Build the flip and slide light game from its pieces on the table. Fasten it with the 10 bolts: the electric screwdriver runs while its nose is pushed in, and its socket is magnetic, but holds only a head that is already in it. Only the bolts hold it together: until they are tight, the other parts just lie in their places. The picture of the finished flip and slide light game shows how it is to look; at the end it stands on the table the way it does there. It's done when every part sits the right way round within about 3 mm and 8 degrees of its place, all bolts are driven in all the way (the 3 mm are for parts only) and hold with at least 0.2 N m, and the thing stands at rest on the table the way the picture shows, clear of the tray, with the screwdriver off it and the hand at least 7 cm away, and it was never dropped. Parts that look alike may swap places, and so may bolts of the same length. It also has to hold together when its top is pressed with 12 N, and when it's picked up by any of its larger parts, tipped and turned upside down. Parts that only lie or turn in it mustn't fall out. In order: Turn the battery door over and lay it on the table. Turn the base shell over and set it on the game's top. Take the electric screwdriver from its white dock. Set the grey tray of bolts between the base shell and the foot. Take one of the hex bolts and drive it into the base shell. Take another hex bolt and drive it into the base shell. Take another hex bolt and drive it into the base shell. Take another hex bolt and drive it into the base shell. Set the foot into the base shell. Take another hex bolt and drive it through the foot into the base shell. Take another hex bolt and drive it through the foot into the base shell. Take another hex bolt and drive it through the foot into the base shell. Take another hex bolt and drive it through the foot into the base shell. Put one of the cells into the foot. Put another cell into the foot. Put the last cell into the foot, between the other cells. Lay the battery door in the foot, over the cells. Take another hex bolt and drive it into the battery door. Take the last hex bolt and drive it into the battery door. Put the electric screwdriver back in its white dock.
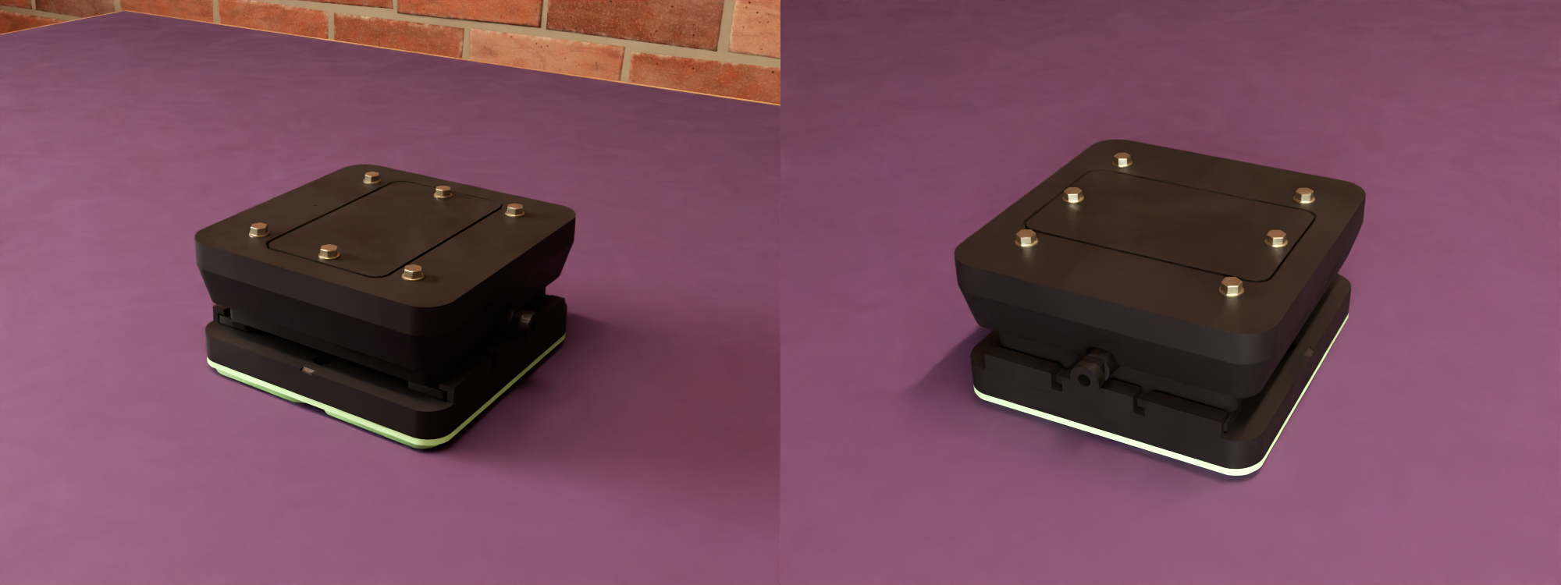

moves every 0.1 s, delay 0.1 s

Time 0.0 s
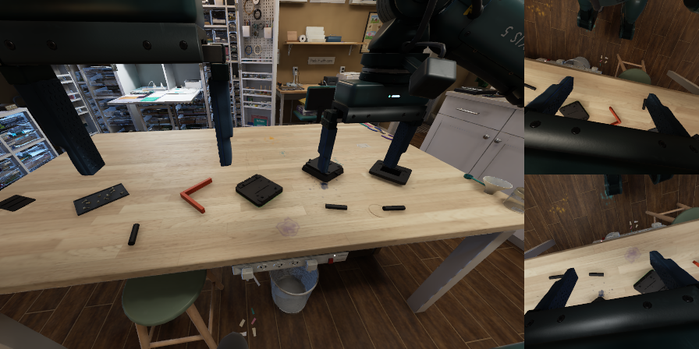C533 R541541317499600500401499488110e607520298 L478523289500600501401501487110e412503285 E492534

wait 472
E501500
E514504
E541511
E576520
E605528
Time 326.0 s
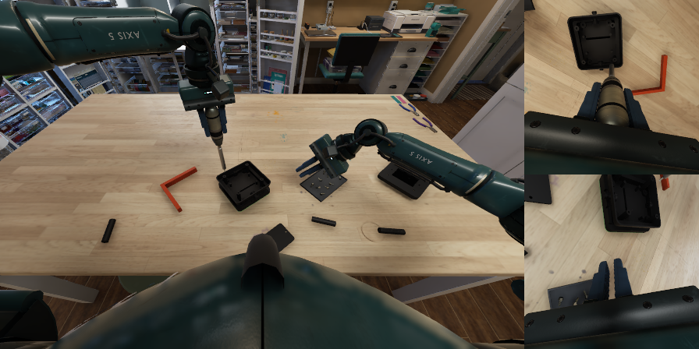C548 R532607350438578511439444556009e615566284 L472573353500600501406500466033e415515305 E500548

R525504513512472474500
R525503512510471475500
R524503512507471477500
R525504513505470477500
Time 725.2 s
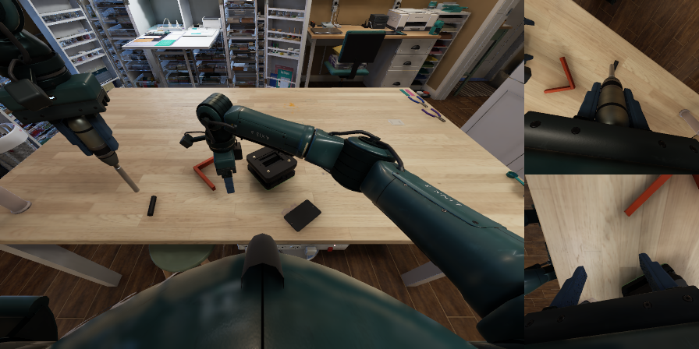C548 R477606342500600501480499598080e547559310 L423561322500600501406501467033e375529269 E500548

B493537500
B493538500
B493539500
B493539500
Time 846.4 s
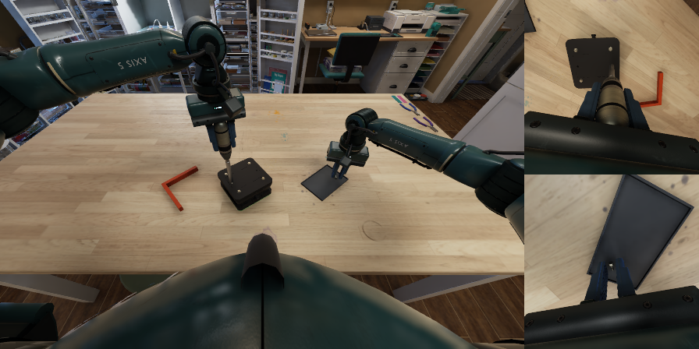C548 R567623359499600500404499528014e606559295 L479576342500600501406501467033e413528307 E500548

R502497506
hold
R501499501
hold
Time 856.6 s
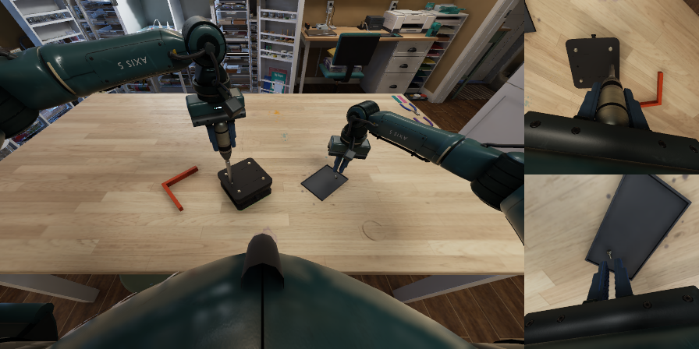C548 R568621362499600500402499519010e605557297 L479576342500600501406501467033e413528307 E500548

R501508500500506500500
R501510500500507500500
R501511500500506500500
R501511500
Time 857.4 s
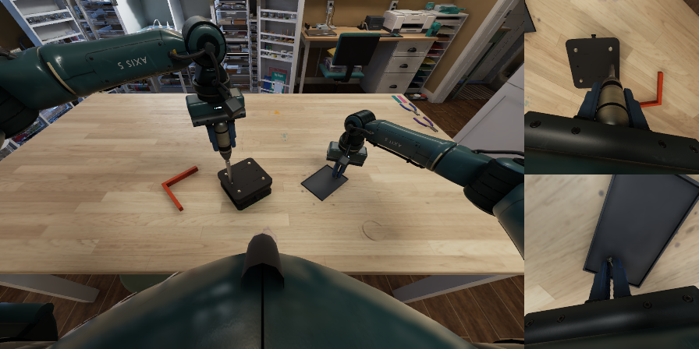C548 R569627363499600500404499529004e604560297 L479576342500600501406501467033e413528307 E500548

hold
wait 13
R500501500500500500509
R500497500
R499491499
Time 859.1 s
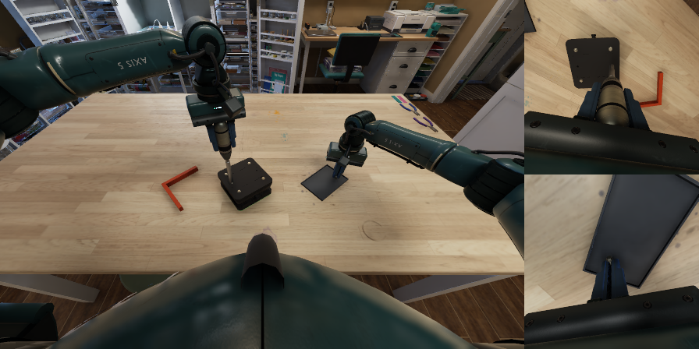C548 R569628363499600500404499529003e604560297 L479576342501600501406501467033e413528307 E500548

R496481499501502502509
R492475498501504505500
R484476494500510510500
R474481490500516516500
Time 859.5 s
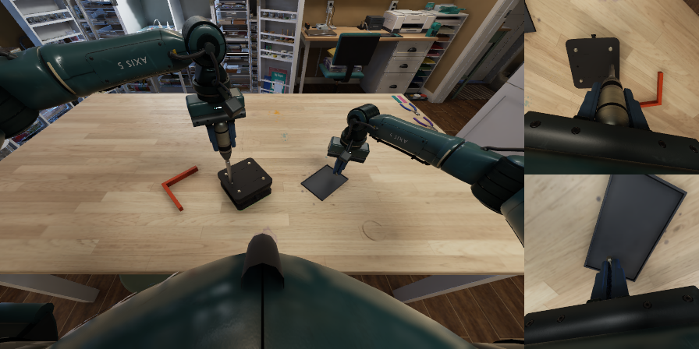C548 R567621362496600501405496532004e606558296 L479576342500600501406501467033e413528307 E500548

R465487487499521521500
R459490485498524525500
R454489484496526528500
R453487484493525530500
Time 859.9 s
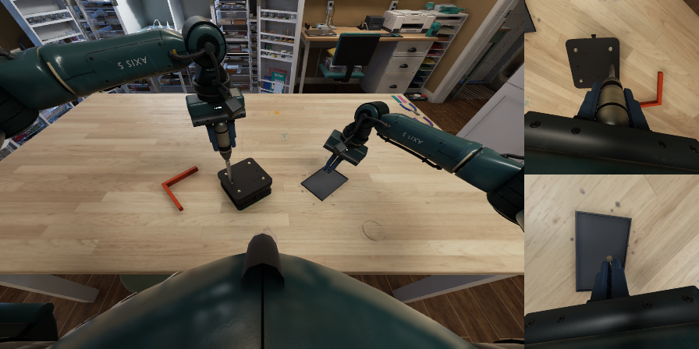C548 R554614358470595505422472556004e611560291 L479576342500600501406501467033e413528307 E500548

R453486484490525531500
R455486486488524531500
R455486485486522532500
R456485484484519532500
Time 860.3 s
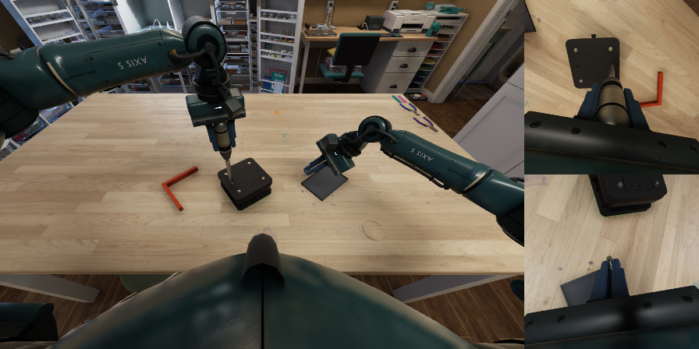C548 R535608352436576512464456582004e614567284 L479576342500600501406501467033e413528307 E500548

R455484484482517533500
R455484485481515532500
R457486486480512531500
R458488488481509529500
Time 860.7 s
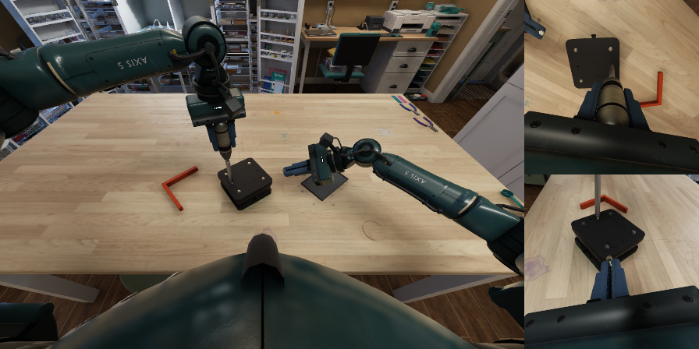C548 R517601346411543517504472596004e613577278 L479576342500600501406501467033e413528307 E500548

R462495491485506523500
R467502494490503516500
R473510496494501509500
R480515499
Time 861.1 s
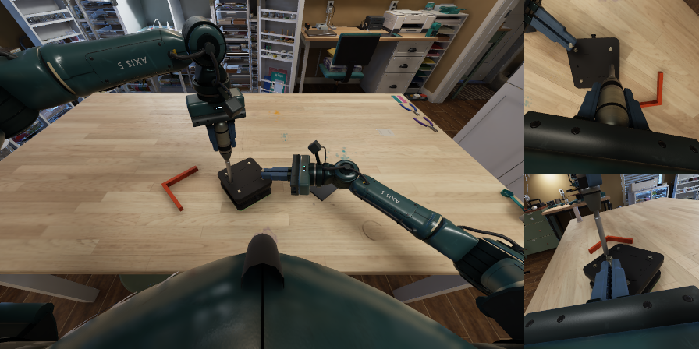C548 R501599343403515519519498598004e604590274 L479576342500600501406501467033e413528307 E500548

R487517500
R491517500500500500500
R495514500
R497510501
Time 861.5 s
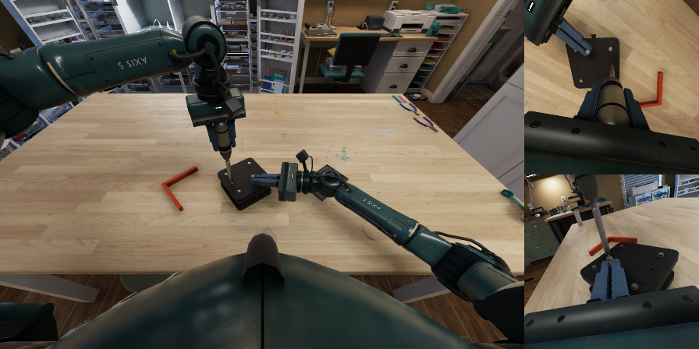C548 R495606343403513519519501598004e598595274 L479576342500600501406501467033e413528307 E500548

R500507501
R500506501
R501506501
hold
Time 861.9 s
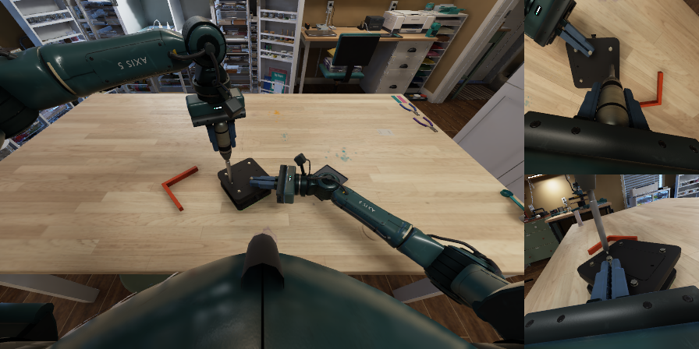C548 R494608343402511519519501598004e596596274 L479576342500600501406501467033e413528307 E500548

hold
hold
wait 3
L500501500
L500504500
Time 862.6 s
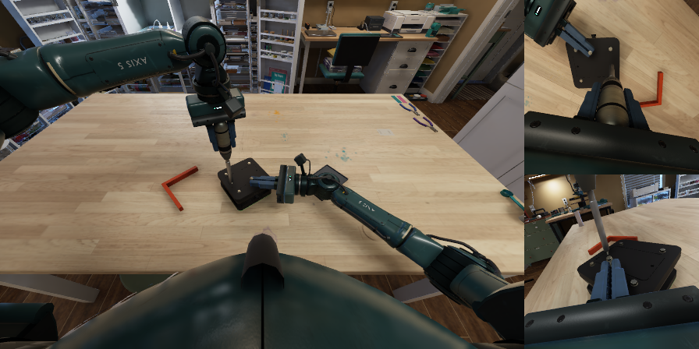C548 R494608343402511518519501598004e595596274 L479576342500600501406501467033e413528307 E500548

L500506501
L500507501
L500508501
hold
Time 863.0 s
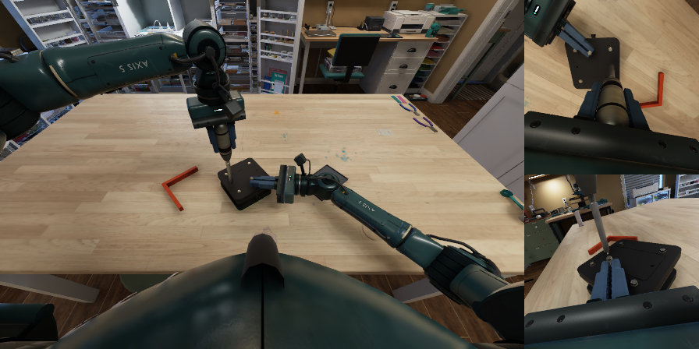C548 R494608343402511518519501598004e595596274 L479577342501600501406501467033e413528308 E500548

L501506500
L501506500
L501507500
hold
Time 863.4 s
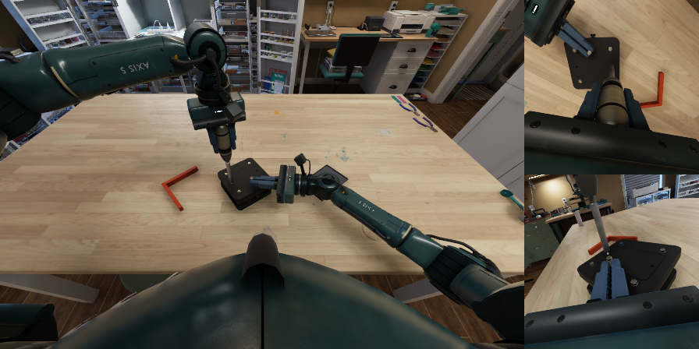C548 R494608343402511518519501598004e595596274 L479577342500600501406501466033e413528308 E500548

hold
hold
hold
hold
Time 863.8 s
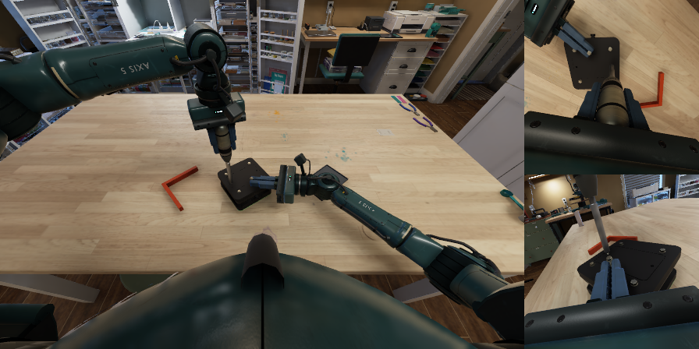C548 R494608343402511518519501598004e595596274 L479578342500600501406500466033e413529308 E500548

hold
L500506501e500515502
L500507501
hold
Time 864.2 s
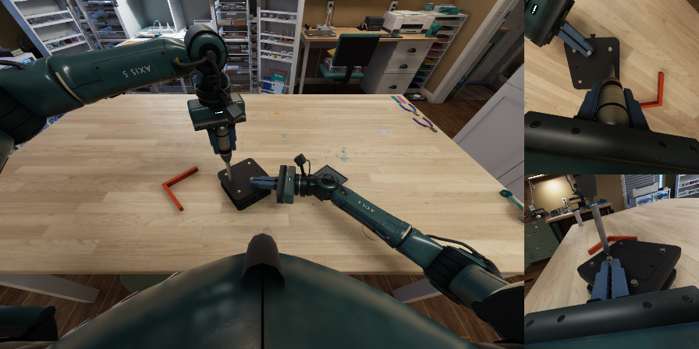C548 R494608343402511518519501598004e595597274 L479579342500600501406500467033e413531308 E500548

hold
L501507500
hold
L501507500
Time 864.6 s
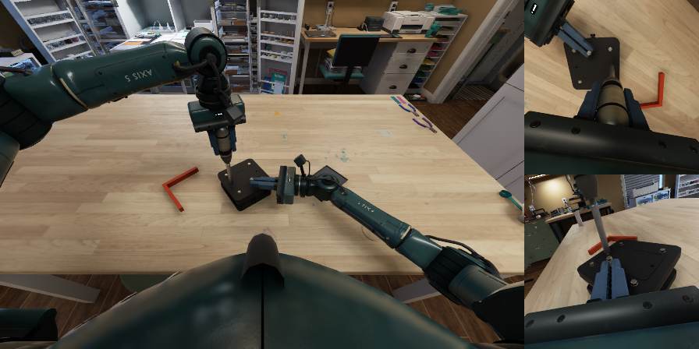C548 R494609343402511519519501598004e595597274 L479579342500600501406501466033e413533308 E500548

hold
L500507500
L500508500
hold
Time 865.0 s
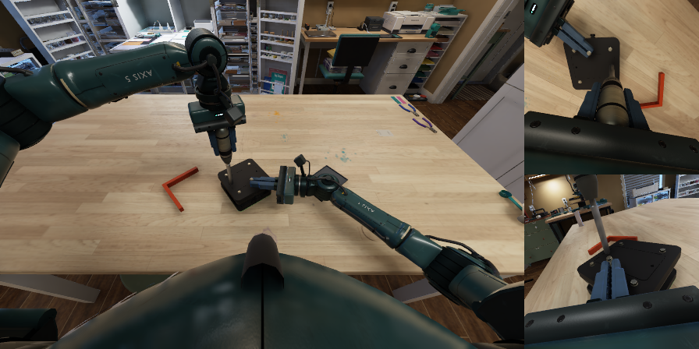C548 R494609343402511519519501598004e595597274 L479579342500600501406501466033e413533308 E500548

hold
L501507501
hold
L501508500
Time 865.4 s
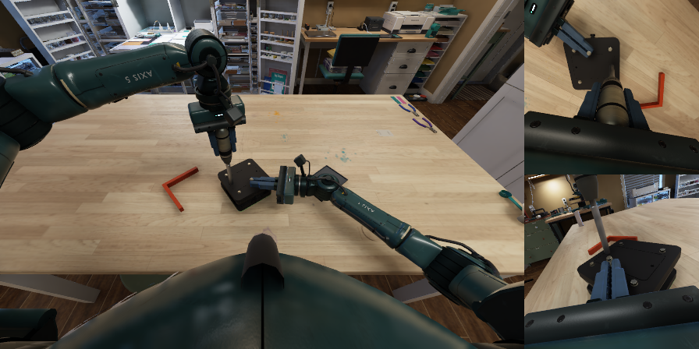C548 R494609343402511519519501598004e595597274 L479579342500600501406501466033e413533308 E500548

hold
hold
hold
hold
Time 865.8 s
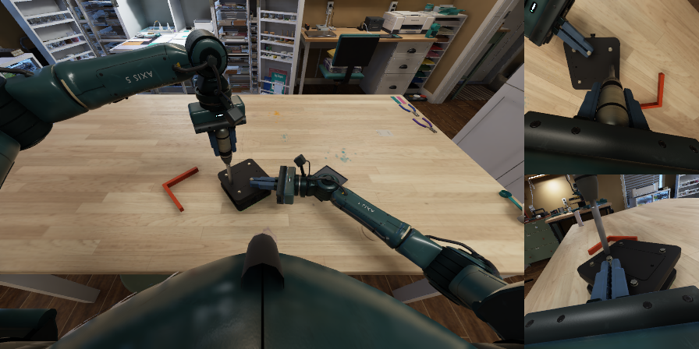C548 R494609343402511519519501598004e595597274 L479580342500600501406501466033e413533308 E500548

hold
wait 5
L501507501
L501505501
L501501500
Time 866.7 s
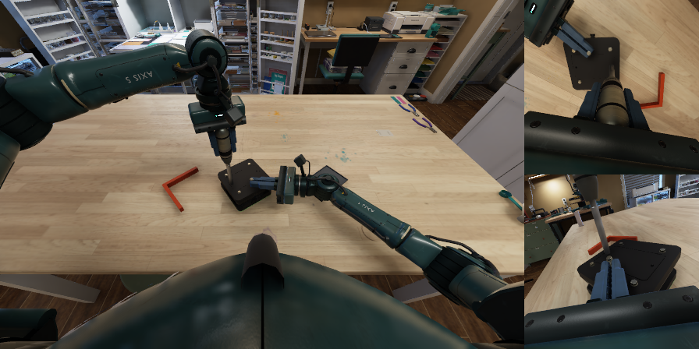C548 R494609343402511519519501598004e595597274 L479580342500600501406501466033e413533308 E500548

L501496500
L502489501
L502480501
L506472500
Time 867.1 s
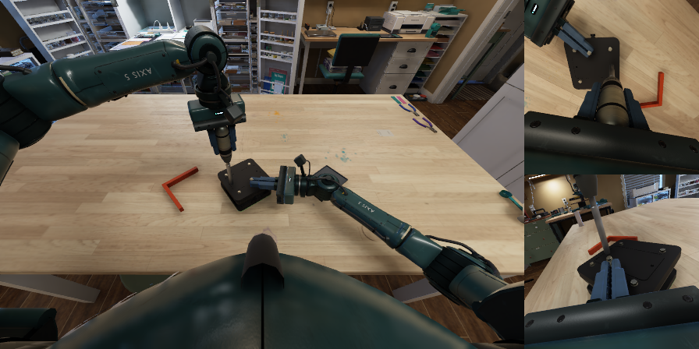C548 R494608343402511518519501598004e595597274 L479578342500600501406500466033e413532308 E500548

L511473500
L521478500
L530487499
L531496499
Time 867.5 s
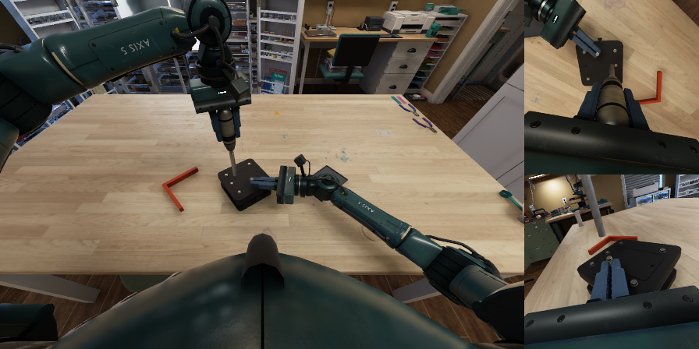C548 R494609343402511518519501598004e595597274 L484567342501600501406501466033e418527309 E500548

L526501501
L516504502
L507505501
hold
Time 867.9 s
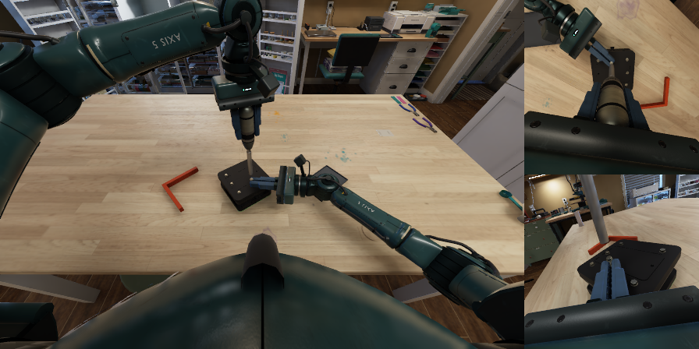C548 R494609343402511518519501598004e595597274 L494567341501600501406501467033e427526312 E500548

L500502500
hold
L500500501
hold
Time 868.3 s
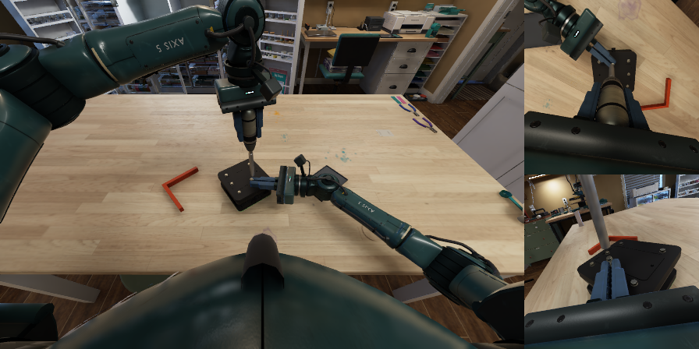C548 R494609343402511518519501598004e595597274 L495568341501600501406501467033e427527312 E500548

L500499501500500501500
hold
hold
L499500500
